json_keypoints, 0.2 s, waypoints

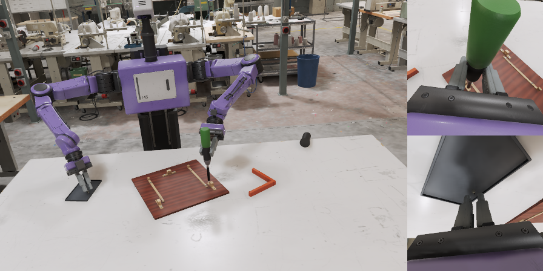R 548 -346 789, 45 24 -86, -47 88 0, 12. L 641 144 917, 76 -43 -49, -50 -87 0, 31. Base. Camera 1825 -63 1562, -89 15 -43, 20 98 -7
{"right": {"points": [494.8, -374.3, 892.6, 555.6, -360.1, 789.0, 540.8, -332.1, 789.0]}, "left": {"points": [549.9, 196.0, 975.7, 627.9, 122.1, 916.6, 653.2, 166.0, 916.7]}, "base": [0.0, 0.0, 0.000]}

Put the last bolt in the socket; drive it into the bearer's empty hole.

{"right": {"points": [494.1, -373.6, 885.4, 555.0, -359.5, 781.8, 540.2, -331.4, 781.8]}, "left": {"points": [548.5, 196.0, 973.3, 634.3, 135.3, 914.4, 644.2, 152.6, 914.5]}}
